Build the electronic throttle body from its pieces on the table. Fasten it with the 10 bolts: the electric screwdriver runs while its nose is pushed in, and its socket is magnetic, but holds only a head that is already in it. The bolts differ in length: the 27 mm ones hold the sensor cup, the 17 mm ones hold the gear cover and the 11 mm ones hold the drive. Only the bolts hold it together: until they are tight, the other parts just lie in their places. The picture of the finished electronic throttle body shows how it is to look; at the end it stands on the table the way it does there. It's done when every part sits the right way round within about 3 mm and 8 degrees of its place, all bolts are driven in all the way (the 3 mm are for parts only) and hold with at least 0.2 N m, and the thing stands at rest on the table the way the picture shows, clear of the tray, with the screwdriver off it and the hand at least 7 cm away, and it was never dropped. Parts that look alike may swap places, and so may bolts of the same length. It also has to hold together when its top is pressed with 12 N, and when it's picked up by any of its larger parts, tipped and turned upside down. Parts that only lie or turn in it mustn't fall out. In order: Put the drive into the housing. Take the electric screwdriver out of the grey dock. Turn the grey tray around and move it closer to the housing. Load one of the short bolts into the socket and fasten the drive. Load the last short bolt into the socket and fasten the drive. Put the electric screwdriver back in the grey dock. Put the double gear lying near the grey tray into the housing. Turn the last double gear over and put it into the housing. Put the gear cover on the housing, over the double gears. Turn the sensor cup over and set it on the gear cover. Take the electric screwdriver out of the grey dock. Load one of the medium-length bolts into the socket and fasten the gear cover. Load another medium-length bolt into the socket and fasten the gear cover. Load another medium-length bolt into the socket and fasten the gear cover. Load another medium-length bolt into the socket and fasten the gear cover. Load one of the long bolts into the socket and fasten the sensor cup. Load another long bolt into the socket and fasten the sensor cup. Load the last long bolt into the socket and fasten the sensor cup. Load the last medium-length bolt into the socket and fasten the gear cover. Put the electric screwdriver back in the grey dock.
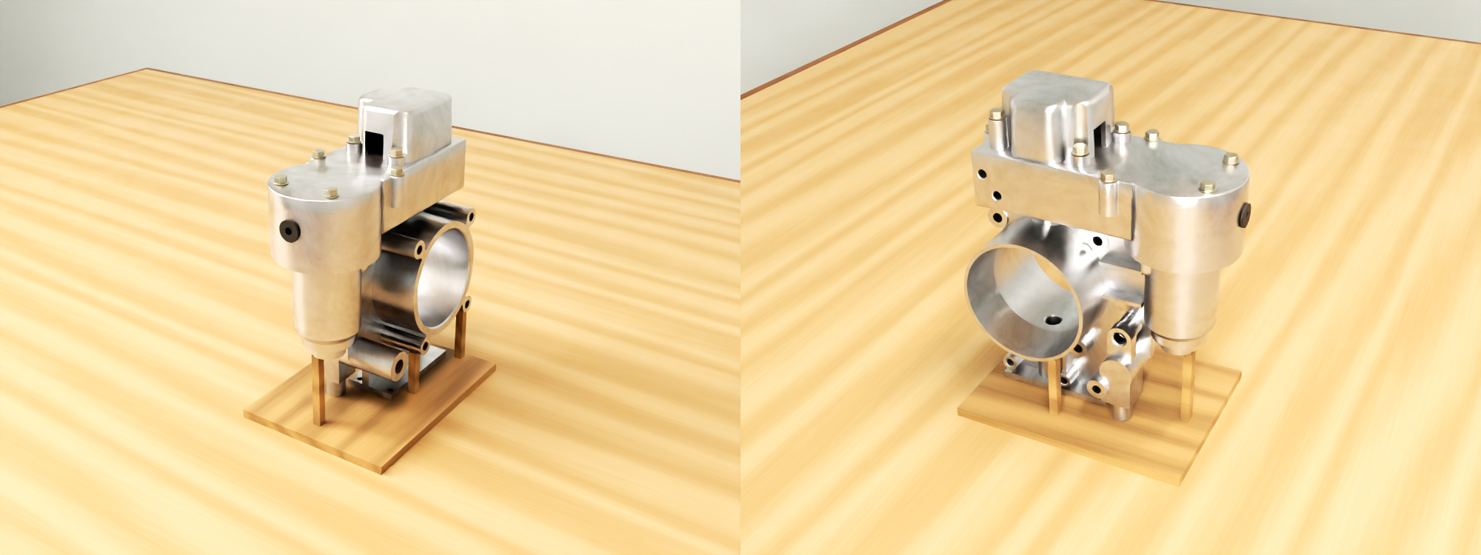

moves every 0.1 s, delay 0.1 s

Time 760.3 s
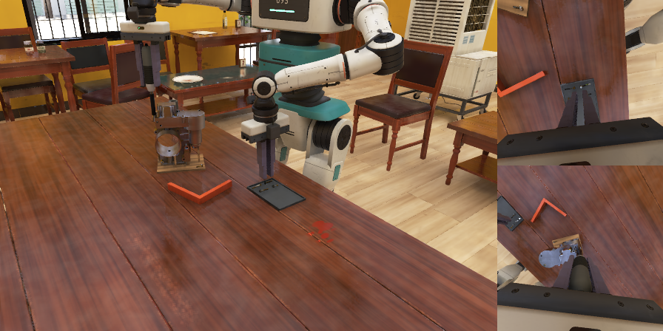C526 R427573528500600499402500522030e432513604 L512629492504600504587495549013e581542486

L494501499500533502500
L494501499500534502500
L494500499500534502500
L494500498499534502500
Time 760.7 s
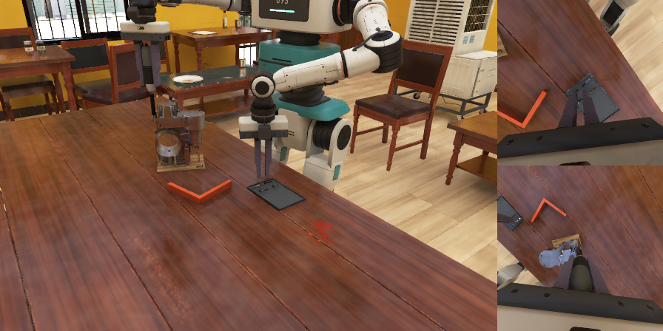C526 R427573528500600499402500522030e432513604 L509629492501600502600499499013e580541486

L494500498499534502500
L494501498499533501500
L494502498498533501500
L495504498498532501500
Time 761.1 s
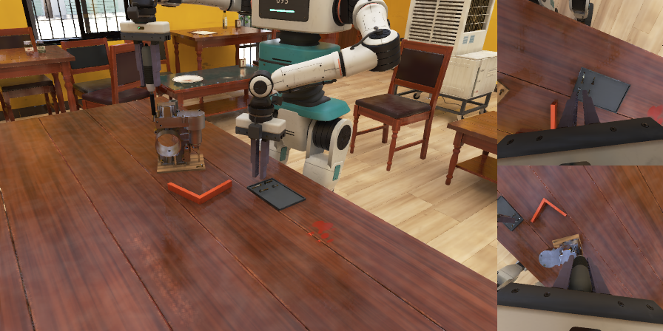C526 R427573528500600499402500522030e432513604 L506630491499600501587501450013e578540486

L495505498499529501500
L495505498499522501500
L497505499499514501500
L499503499499507500500
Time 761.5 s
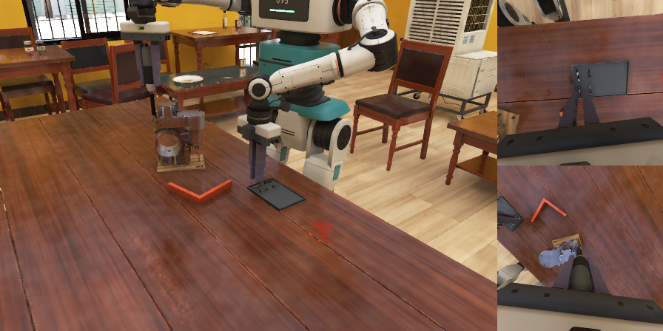C526 R427573528500600499402500522030e432513604 L504631491497600499561501421013e577540486

hold
L499500500500501500500
hold
hold
